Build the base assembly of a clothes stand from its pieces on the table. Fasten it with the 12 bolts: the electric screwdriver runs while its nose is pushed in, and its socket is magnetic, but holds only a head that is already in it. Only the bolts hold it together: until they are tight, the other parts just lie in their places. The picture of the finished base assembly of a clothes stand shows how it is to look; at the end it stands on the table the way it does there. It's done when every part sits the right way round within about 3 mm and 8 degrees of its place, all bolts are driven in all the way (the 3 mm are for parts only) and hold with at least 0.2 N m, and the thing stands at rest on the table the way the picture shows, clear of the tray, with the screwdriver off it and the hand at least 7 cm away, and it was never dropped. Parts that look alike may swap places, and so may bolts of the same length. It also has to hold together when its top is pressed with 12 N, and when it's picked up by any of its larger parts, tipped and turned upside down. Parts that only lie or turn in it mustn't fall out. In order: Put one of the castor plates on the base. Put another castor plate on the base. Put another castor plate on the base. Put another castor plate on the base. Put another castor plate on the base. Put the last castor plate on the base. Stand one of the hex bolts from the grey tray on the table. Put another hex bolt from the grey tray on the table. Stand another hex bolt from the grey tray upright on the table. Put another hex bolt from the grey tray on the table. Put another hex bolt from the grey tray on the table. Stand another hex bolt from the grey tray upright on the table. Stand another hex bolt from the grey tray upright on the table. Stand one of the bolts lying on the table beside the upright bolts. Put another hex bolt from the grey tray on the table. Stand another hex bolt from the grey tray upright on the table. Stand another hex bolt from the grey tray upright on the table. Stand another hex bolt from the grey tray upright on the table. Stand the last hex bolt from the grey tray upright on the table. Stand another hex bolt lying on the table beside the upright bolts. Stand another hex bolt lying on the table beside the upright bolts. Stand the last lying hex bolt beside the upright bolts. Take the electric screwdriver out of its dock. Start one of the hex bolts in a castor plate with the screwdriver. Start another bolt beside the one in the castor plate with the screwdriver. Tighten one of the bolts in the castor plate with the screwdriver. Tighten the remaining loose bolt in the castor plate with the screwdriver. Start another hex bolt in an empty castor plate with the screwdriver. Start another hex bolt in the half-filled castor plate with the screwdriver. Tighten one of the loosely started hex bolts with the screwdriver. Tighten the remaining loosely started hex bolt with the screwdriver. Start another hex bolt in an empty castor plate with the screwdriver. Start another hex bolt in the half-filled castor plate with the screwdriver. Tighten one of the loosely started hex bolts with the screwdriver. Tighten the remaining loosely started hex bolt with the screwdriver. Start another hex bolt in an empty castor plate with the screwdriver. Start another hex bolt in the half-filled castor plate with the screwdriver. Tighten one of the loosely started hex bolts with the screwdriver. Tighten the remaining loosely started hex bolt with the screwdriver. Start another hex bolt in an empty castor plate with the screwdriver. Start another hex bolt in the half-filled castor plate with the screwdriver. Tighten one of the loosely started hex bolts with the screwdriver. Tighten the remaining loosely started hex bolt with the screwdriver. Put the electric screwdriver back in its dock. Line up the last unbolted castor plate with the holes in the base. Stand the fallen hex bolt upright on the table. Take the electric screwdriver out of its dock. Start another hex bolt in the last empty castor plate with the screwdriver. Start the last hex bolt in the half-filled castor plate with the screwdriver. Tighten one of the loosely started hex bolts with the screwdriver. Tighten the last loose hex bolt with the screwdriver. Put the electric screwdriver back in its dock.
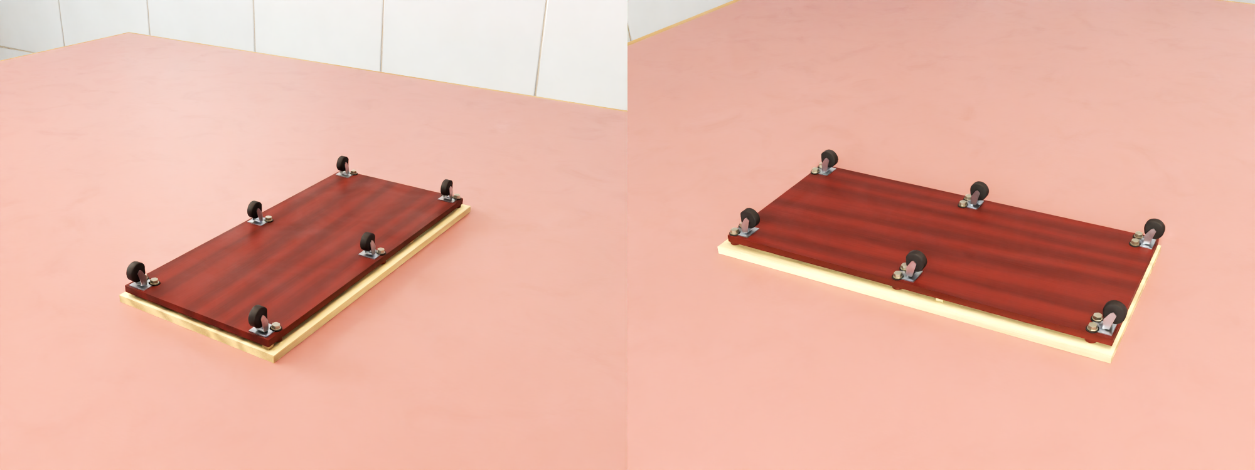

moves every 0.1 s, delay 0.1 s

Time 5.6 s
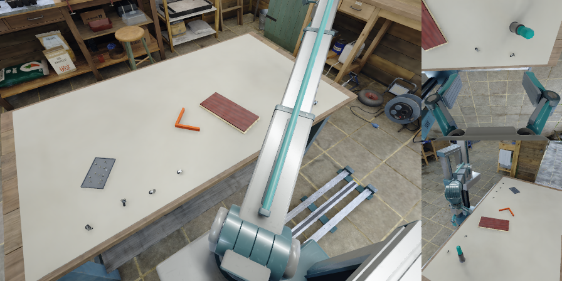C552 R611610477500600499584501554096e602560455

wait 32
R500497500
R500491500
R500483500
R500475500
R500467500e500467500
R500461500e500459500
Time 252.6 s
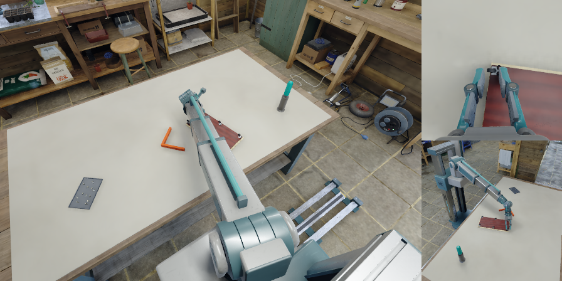C552 R485716473523584549585508448024e480662422

R500499500500500500506
R500496500
R500492500
R500488500
R500488499
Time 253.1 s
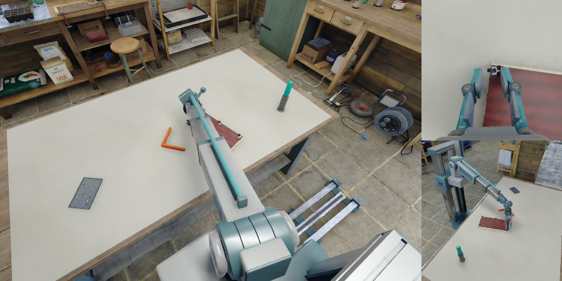C552 R485714473523584549585508448030e480661422

hold
hold
hold
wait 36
R500500500500500500490
R500502500500498498500
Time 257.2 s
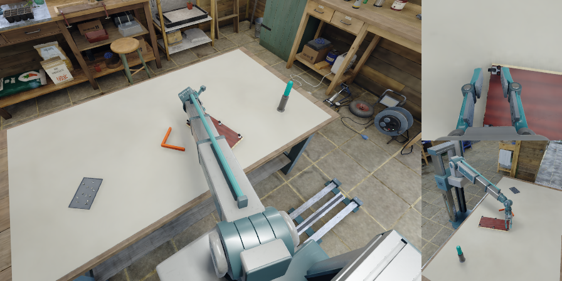C552 R485712473523584549585508448030e480658421

R501505500500496496500
R501508501500494495500
R501509501500493495500
R500510501500493494500
R500509500500493494500
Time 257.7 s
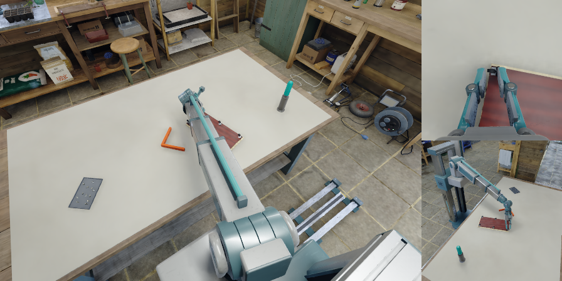C552 R485714473524583551588504453020e479660421

hold
hold
R500501500
hold
hold
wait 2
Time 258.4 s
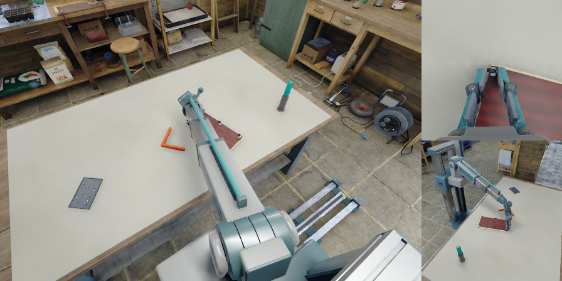C552 R485716473525582552591499458020e479663420

hold
R500500500500500500489
hold
hold
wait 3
R500500500500500500495
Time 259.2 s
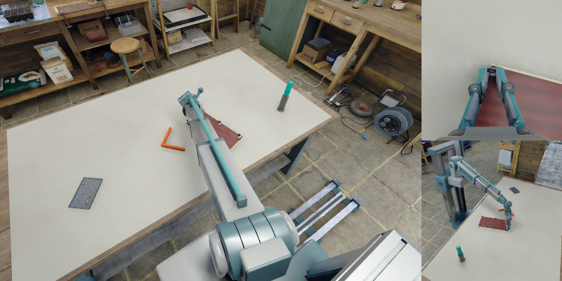C552 R485716473525582552591499458014e479663420

R500498500
R499496500
hold
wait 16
R500500500500501500500
R500501499500504499500
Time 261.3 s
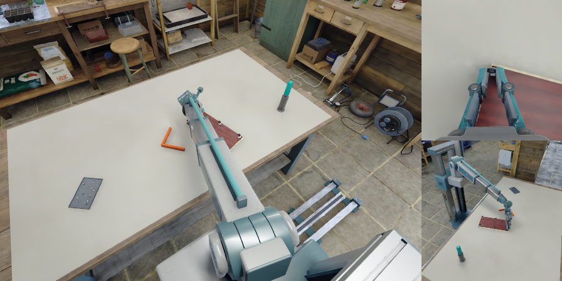C552 R485715473525582552591499458014e478662420

R500501499501507499500
R499501499
R499500500501504500500
hold
R500500500500501500500
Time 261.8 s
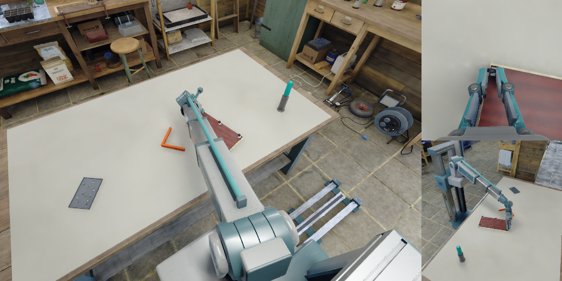C552 R485715473529581551588499452014e476663421

hold
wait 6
R500502500
R500505500
R500507500
hold
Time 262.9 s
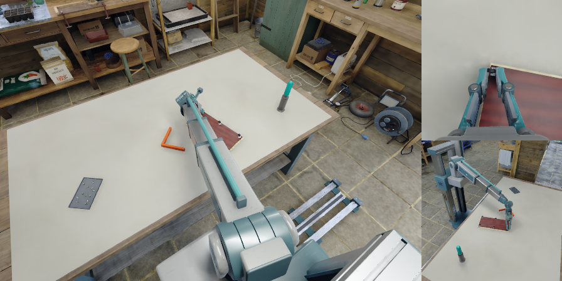C552 R485716473529581551587499451014e476663421

R500500500
hold
hold
hold
hold
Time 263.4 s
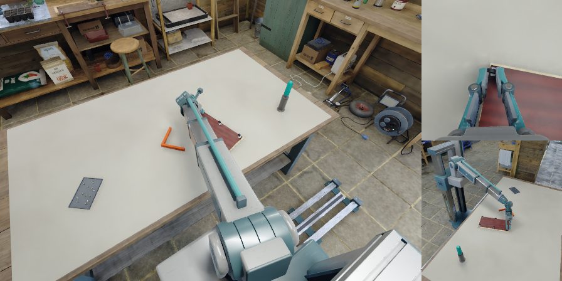C552 R485716473529581551587499451014e476664421

hold
hold
hold
hold
R500500500500500500514
R500500500500500500510
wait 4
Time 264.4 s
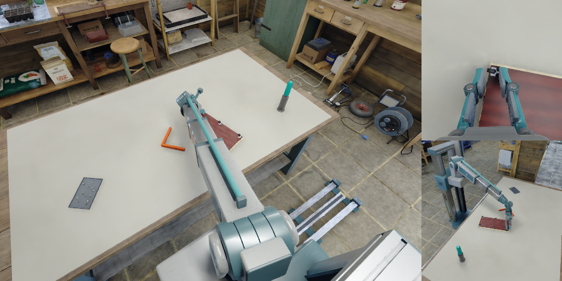C552 R485716473529581551587499451024e476664421

R500499500500500500506
R500496500
R500493500
R500489500
R500489500
R500492500
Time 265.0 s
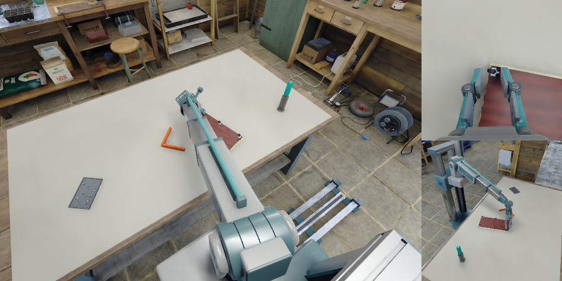C552 R485714473529581551587499451030e476662421

hold
hold
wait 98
R500499500
R499491498
R496481495499501502500
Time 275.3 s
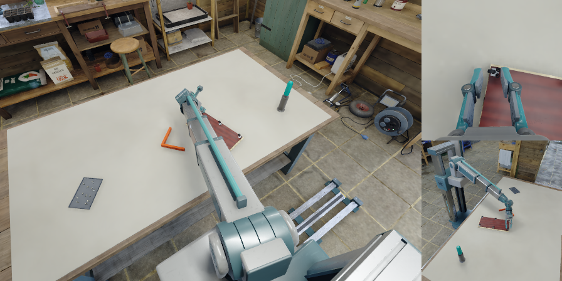C552 R485712473529581551587499451030e476660421

R488471486497503504500
R480467475496505507500
R470471462494506509500
R462478453493508511530
R457487448492508512500
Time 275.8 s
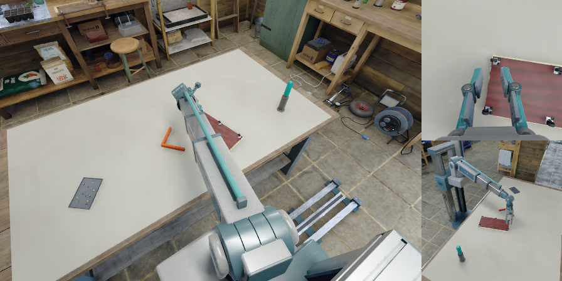C552 R480703467526585547585503448030e473650417

R455493447492509514500
R455497447491510514500
R456499448490510515500
R455499448490510516500
R455498448490511516500
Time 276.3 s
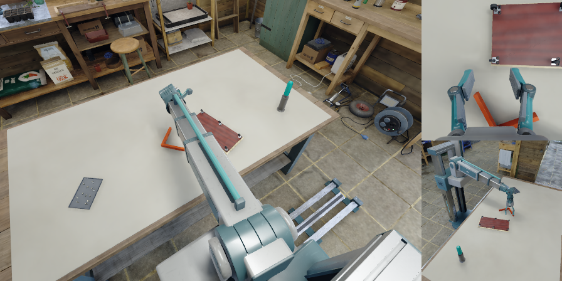C552 R463699446516593534577511437060e464643404

R455498446489511517500
R455499444489511517500
R455500444489511518500
R455500444489512518500
R454500444489512518500
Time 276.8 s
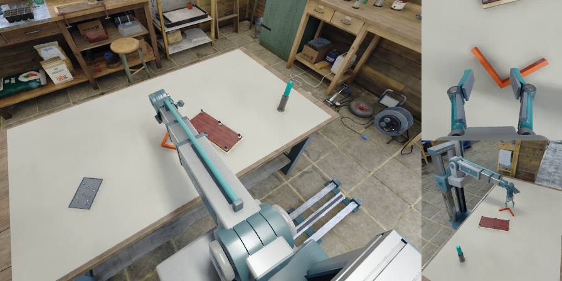C552 R445699425498598521563517425060e458640391

R454499444488512518500
R455499445488512518500
R456499445489512518500
R456500445489512518500
R455501445489511517500
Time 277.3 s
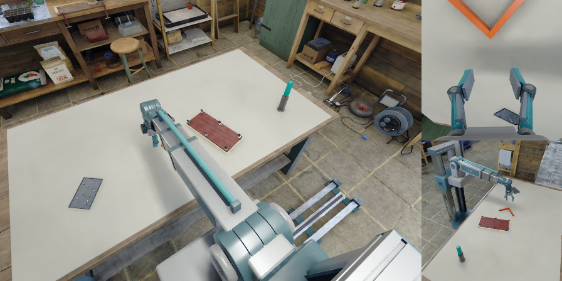C552 R427698404477597508545518413060e454640378

R454501445489511517500
R453500445489511517500
R453500445490511517500
R453500446490511517500
R453501446490510516500
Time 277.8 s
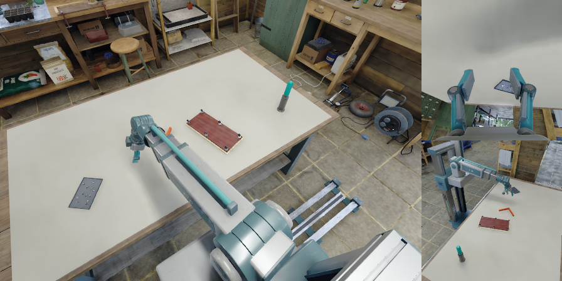C552 R409698382457590500528514405060e450643362

R454502446490510515500
R455503447491510514500
R457504449492509514500
R461507453493508512500
R465510459494507511500
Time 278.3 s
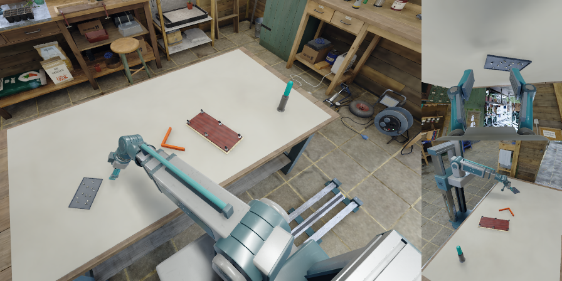C552 R391699361440580497512506401060e444648346

R471514466495506509500
R477517474496504507500
R485514483
hold
hold
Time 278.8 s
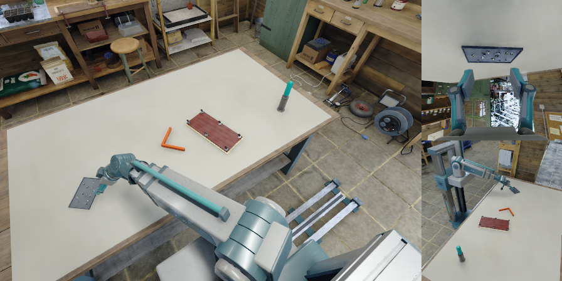C552 R380704348431572497505500400060e439656335

hold
hold
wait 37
R496502501499499502500
R489504504498494505500
R481506507497489509500
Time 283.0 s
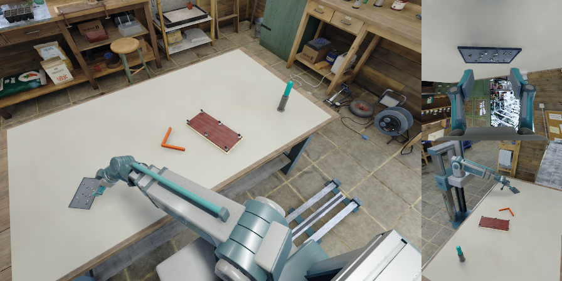C552 R379705347430571497505500400060e438657335

R474508510496483512500
R470510512495479516500
R468511513494475518500
R469512513493474520460
R470511513493475519460
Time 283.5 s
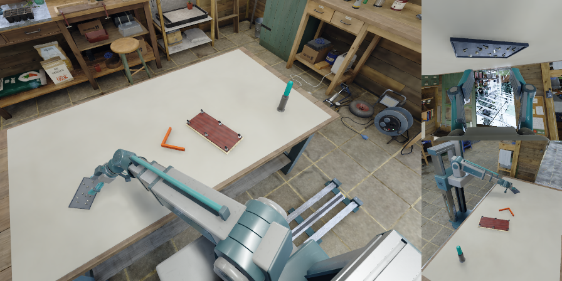C552 R369708350423559477527496404060e432666348

R473510512494478517460
R476511510495481514468
R481513507496485511500
R488515505498490508500
R494515503499494505500
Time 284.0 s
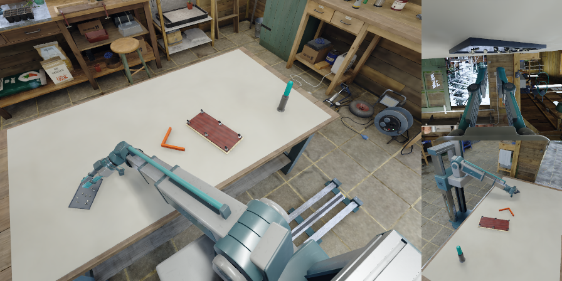C552 R359713354423538449554498416017e420681367

R498511501
hold
hold
hold
hold
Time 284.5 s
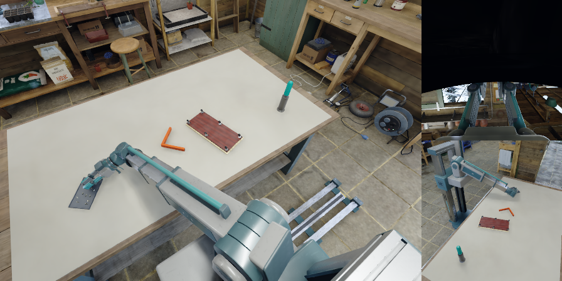C552 R357717355424535445559500419017e418687371

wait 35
R500500500500500500493
R500502501
R500503501
R500504502500499500500
R500504501
R500504501
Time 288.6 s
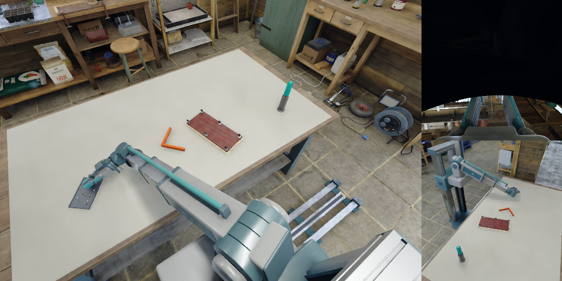C552 R357718355424534445559500419010e417688371

R500504501
R499503501
R498501502
R497500503
R497500504
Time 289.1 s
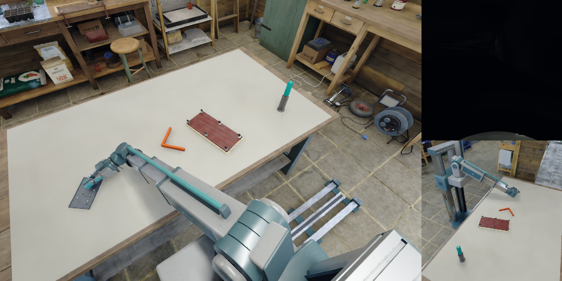C552 R357719356424534444559500419010e417689372

R497500504
R498501504
hold
hold
hold
